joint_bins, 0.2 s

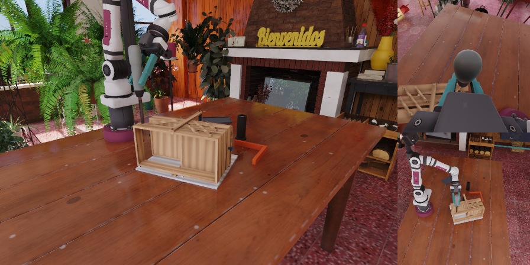R joints -11 2 118 -66 77 86, 332 -94 289, 17 -62 -77, -97 -26 0, 29. Camera 954 -446 395, -67 65 -36, 69 72 -1

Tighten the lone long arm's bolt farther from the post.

128 128 128 128 129 127 1
